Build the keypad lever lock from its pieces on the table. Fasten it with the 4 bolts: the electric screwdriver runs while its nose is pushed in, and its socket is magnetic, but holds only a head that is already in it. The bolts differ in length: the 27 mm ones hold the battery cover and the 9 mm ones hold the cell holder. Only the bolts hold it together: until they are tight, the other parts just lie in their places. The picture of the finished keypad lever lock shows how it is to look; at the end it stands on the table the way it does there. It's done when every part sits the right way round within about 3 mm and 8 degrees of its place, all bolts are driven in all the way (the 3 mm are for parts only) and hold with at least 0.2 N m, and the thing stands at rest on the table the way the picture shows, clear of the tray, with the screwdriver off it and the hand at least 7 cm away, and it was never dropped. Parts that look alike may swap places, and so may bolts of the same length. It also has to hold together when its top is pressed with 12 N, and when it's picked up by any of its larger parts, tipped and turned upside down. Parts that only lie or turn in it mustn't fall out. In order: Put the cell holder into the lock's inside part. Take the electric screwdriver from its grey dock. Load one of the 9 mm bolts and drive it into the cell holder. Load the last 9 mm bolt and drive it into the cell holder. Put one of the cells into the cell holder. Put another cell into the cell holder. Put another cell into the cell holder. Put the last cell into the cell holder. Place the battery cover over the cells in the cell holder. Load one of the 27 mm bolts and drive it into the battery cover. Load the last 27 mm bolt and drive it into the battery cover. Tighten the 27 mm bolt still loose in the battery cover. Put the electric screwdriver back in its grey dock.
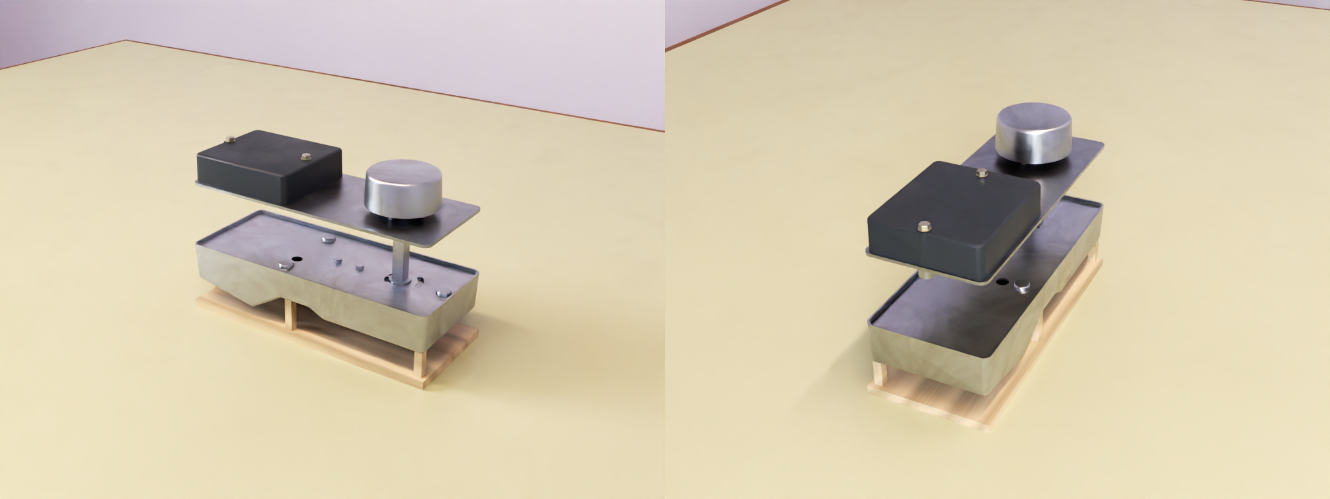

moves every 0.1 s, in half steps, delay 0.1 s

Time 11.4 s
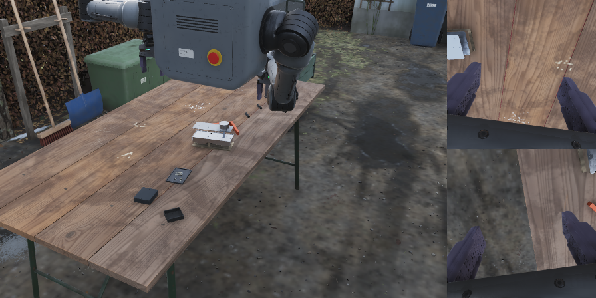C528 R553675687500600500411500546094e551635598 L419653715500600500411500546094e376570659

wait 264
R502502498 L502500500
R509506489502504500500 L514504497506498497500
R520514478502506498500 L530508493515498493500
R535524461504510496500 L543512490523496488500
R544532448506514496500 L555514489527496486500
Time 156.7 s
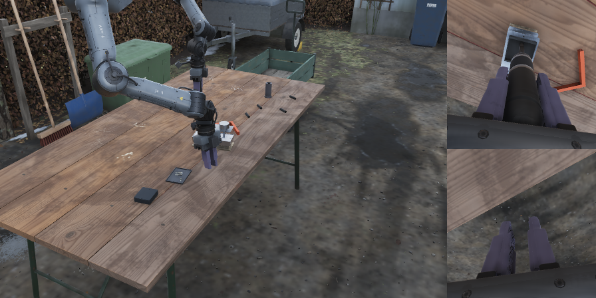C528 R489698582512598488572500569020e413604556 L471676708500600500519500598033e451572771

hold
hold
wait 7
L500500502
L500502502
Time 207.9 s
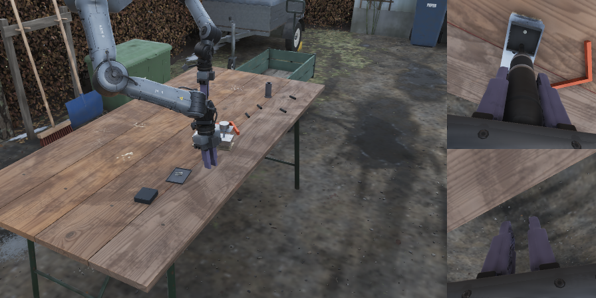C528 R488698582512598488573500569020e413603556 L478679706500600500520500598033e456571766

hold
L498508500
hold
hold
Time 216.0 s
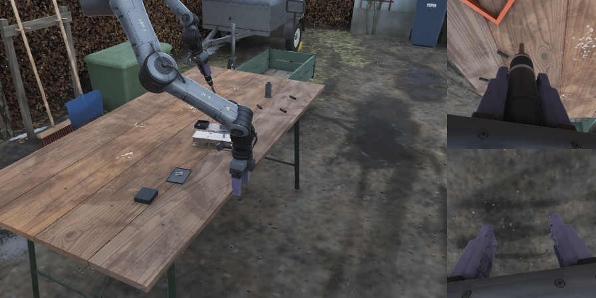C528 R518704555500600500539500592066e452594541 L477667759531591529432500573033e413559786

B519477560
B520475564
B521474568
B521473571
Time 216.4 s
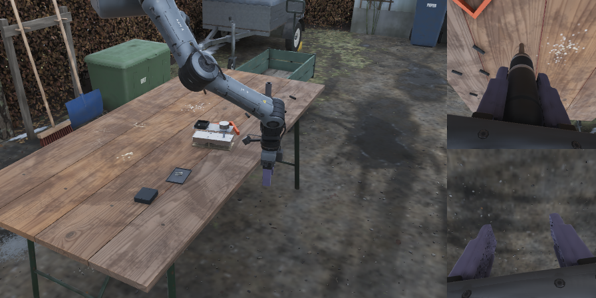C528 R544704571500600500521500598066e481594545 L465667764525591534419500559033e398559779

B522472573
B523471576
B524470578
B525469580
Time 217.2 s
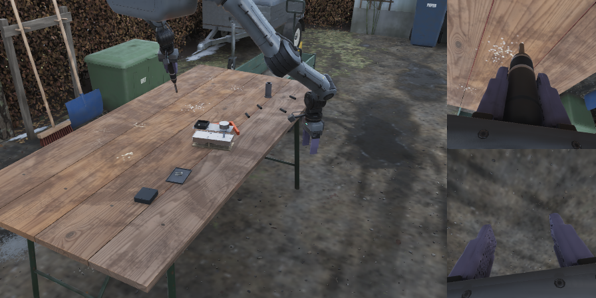C528 R591704631500600500474500596066e546594578 L432667765506591542401500515033e365559748

B527468585
B527467586
B527467586
B526468585
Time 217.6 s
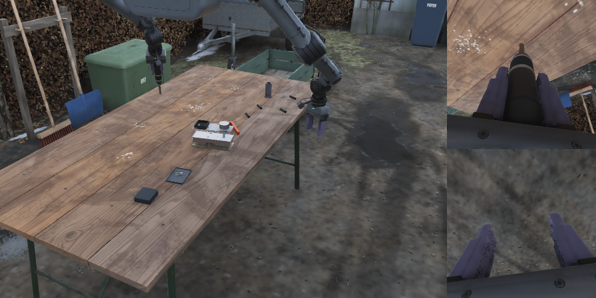C528 R603704671500600500449500586066e574594608 L415667759495591542401500488033e355559725

B526468583
B526468583
B525469581
B525470579
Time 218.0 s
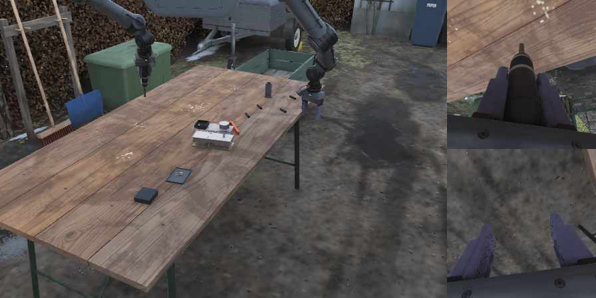C528 R605704712500600500429500570066e592594644 L400667750485591539407500463033e351559701

B524471577
B523471575
B522472573
B521473570
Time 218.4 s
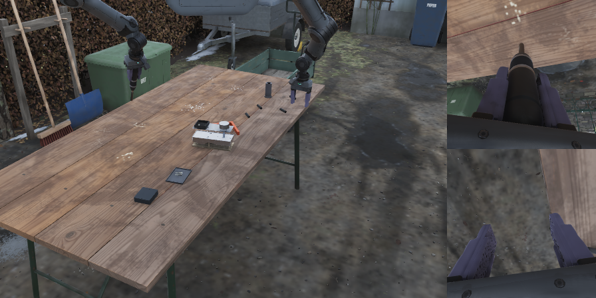C528 R596704749500600500415500552066e600594680 L389667737476591535418500443033e353559678

B521474567
B520475564
B518477560
B517479556
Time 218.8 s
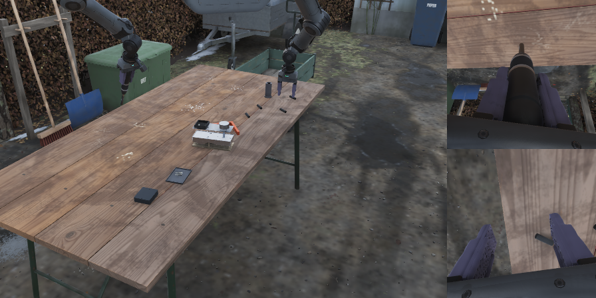C528 R583704778500600500406500534066e601594713 L382667725470591529431500427033e358559660

B515480552
B514481548
B513483543
B512485539
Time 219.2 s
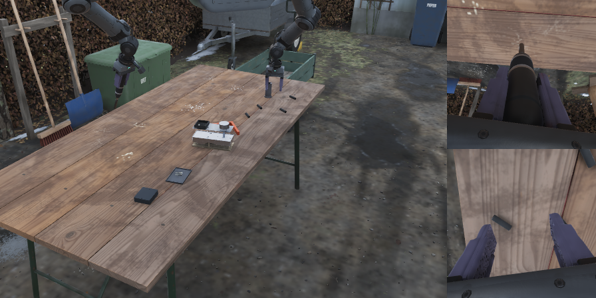C528 R569704798500600500402500519066e596594738 L378667715465591524443500418033e366559646

B510486534
B508488529
B507490524
B506492520
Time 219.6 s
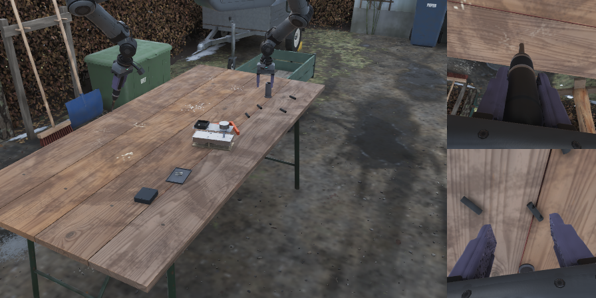C528 R558704810500600500400500509066e591594754 L377668708463591520452500412033e372559638

B504494515
B502497509
L500498498 B501499504
hold
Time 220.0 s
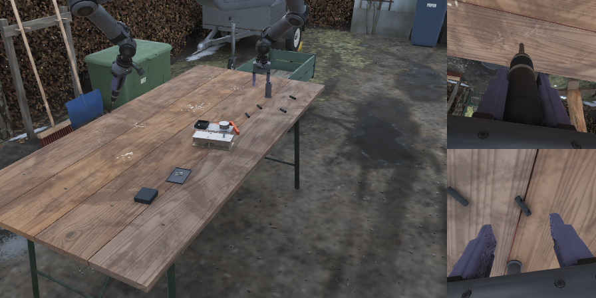C528 R553704814500600500400500505066e588594760 L376667705462591519455500411033e374559634

hold
hold
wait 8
R500508500 L500506500
R500522500e500522500 L500520500e500522500
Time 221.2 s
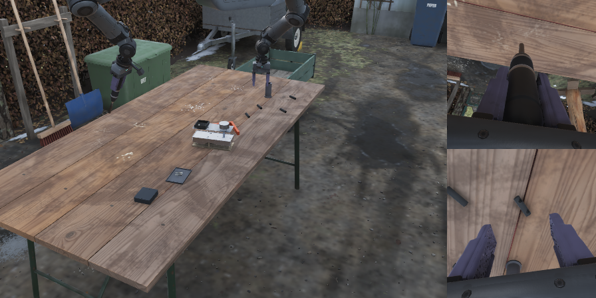C528 R553704815500600500400500505066e588594760 L376667705462591519455500410033e374559634

R498536500e504540500 L500534500e500540498
R500548498e504554500 L500546498e498550498
R500556500e504558500 L500552500e498556498
R498562500e504564502 L500558500e498562500
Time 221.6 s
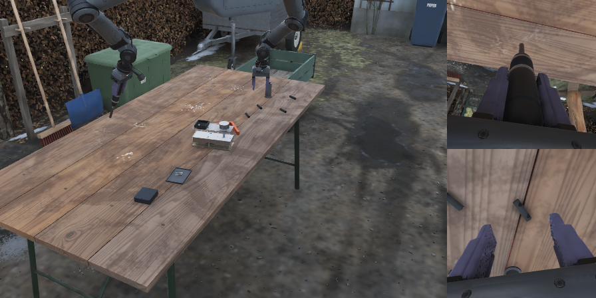C528 R553711815500600500400500505066e587601760 L376675705462591519455500410033e375566634

R498562500e506568503 L500560500e496566500
R500558502e512570505 L500556500e494564501
R500552502e517568507 L500550500e492558499
R498542500e521560508 L498538500e490548499
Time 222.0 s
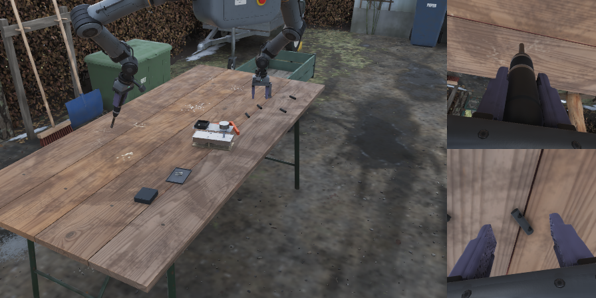C528 R553725815499600500400499505066e585613759 L376689705462591518455500410033e376579634

R498530500e521548510 L498526500e488536501
R500514502e519530510 L500510500
L500500500e492508501
hold
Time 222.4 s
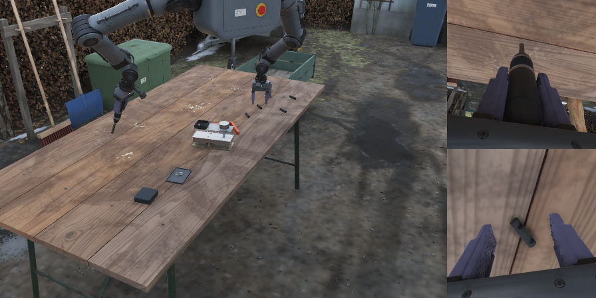C528 R553731814500600500400500505066e587621760 L376695705462591519455500410033e375587634

hold
hold
hold
hold
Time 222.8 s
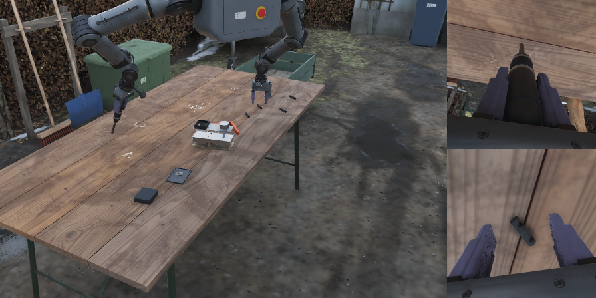C528 R553731815500600500400500505066e588622760 L376695705462591519455500410033e374586634

hold
hold
hold
hold
hold
hold
hold
hold
hold
hold
hold
hold
hold
hold
hold
hold
R498500500
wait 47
R500502500500508500500
R500502502500520500500
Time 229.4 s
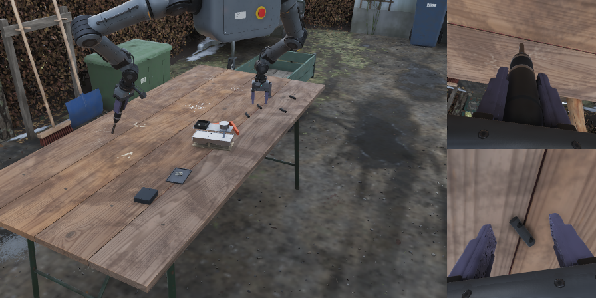C528 R553731815500600500400500507066e588622760 L376695705462591519455500410033e374586634

R500504504500532500500
R501504508500542500503
R501504510500552500500
R501504512500558500500
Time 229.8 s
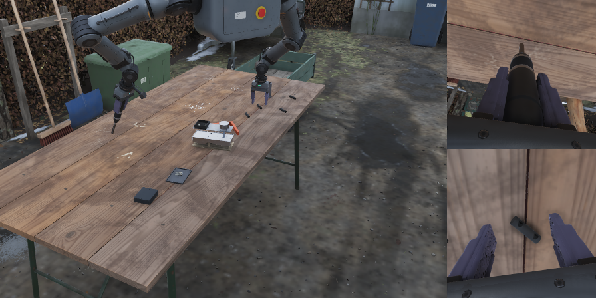C528 R553732816500600500405500532066e586623759 L376695705462591519455500410033e374586634

R501506512500562500500
R501506512500562500495
R501506512500560500500
R501504512500558500500e482504498
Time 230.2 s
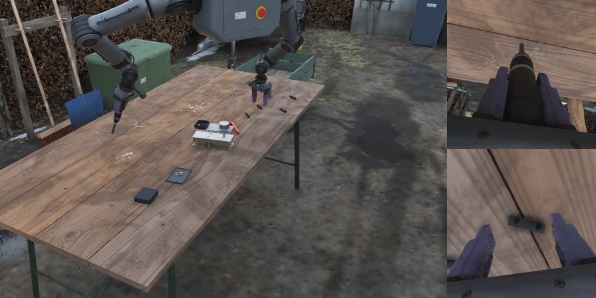C528 R554733819500600500430500572069e583626758 L376695705462591519455500410033e374586634

R501504510500550500505
R501502510500542500500
R501502506500530500500
R500502502502518500500
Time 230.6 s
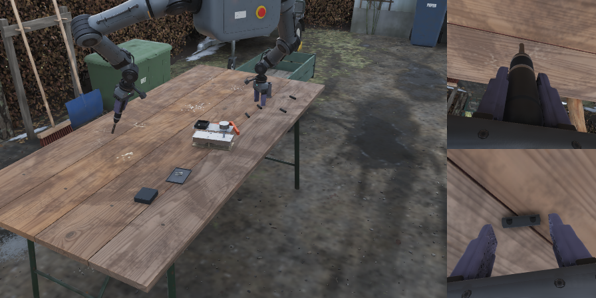C528 R554734821499600500462500592064e579627757 L376695705462591519455500410033e374586634

hold
hold
hold
hold
hold
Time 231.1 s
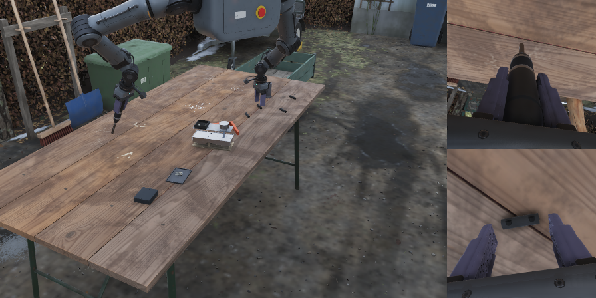C528 R554734821500600500465499594064e579628756 L376695705462591519455500410033e374586634

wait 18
R498500500500500500470
R492506499
R486510497498500498500
R488512497
R494512499500500500500
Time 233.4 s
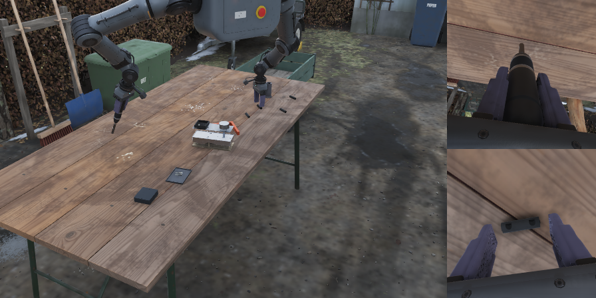C528 R552736820500600500465500594057e576628757 L376695705462591519455500410033e374586634

R500512498
R500510500
hold
R498506500
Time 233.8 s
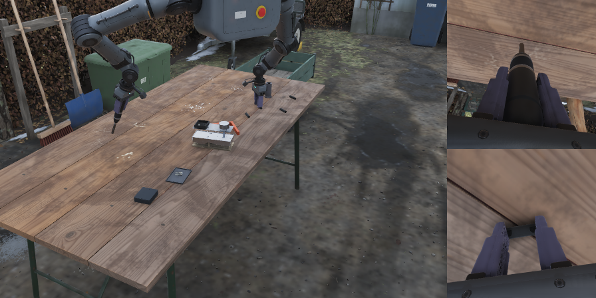C528 R552737820500600500465500594034e576628758 L376695705462591519455500410033e374586634

hold
hold
hold
R500506500
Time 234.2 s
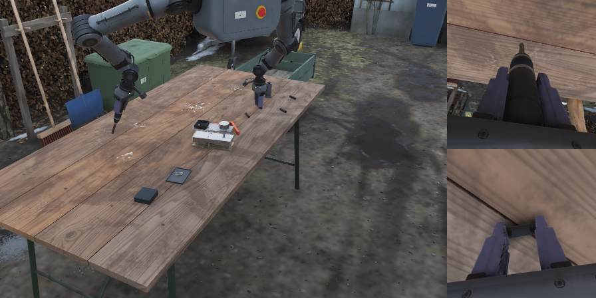C528 R553737820500600500465500594034e576628757 L376695705463591519455500410033e374586634

R506504501
R512504505
R517504507
R517504507
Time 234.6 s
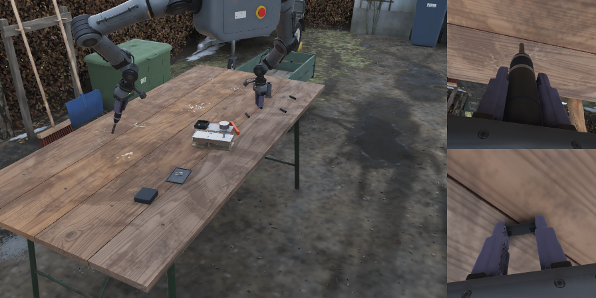C528 R554737821500600500465500594034e576627758 L376695705462591519455500410033e374586634

R517506507
R517506507
R517506507
R512506505
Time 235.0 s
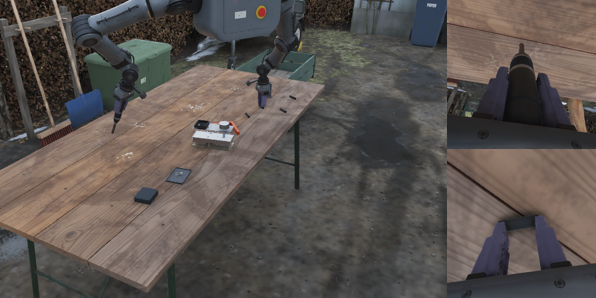C528 R558737822500600500465500594034e577626759 L376695705462591519455500410033e374586634

R506504503
R500500500
R498498500
R500494500
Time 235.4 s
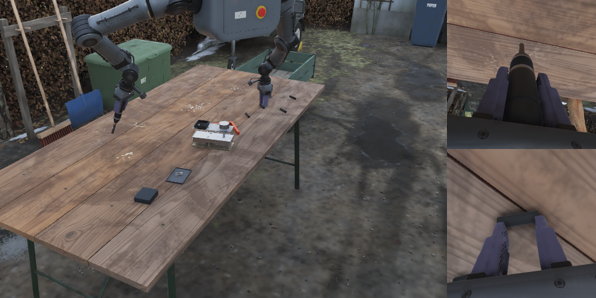C528 R560737823500600500465500594034e577626760 L376695705462591519455500410033e374586634

R500488500
R500488500500500500517
R494488499
R490488497500500500528
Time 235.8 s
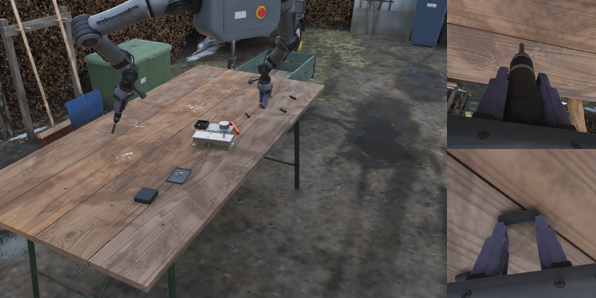C528 R560735823500600500465500594034e579626759 L376695705462591519455500410033e374586634

R490490497
R494494497
hold
hold
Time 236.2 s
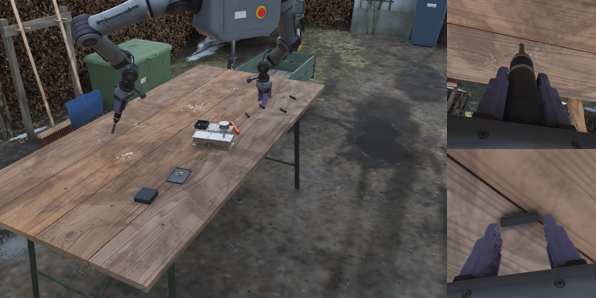C528 R558733822500600500465500594059e580626758 L376695705462591519455500410033e374586634

R498500500
hold
hold
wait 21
R496504498503500494500
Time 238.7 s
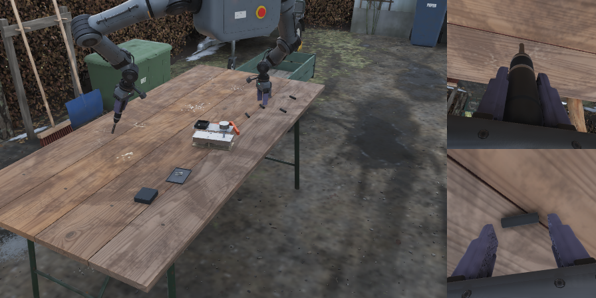C528 R558733822500600500465500594062e580627758 L376695705462591519455500410033e374586634

R494508497507500483505
R492516495506500481500
R494520499505502486500
R498518502503500492500
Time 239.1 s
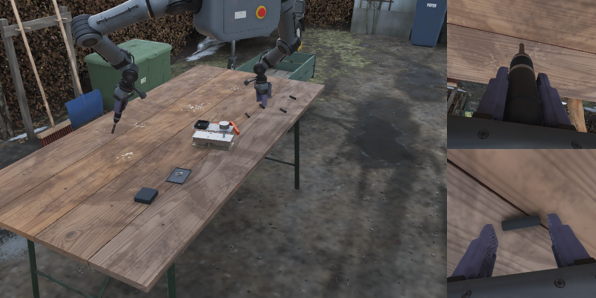C528 R557735822509600503465500594062e579628756 L376695705462591519455500410033e374586634

R500516504504500496505
R502510502502500498497
hold
hold
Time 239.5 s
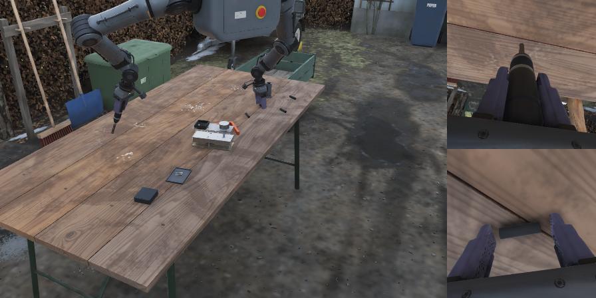C528 R557738822514599505465500594067e576628757 L376695705462591519455500410033e374586634

hold
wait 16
R500500500500500500460
R500500500500500500460
R500500500500500500460
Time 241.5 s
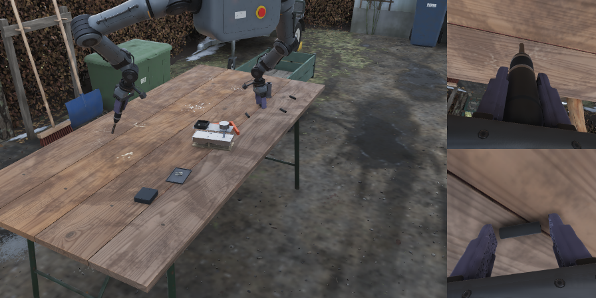C528 R557738822514599505465500594064e576628757 L376695705462591519455500410033e374586634

hold
R500500500500500500460
R498500500500500500460
R498500500500500500490
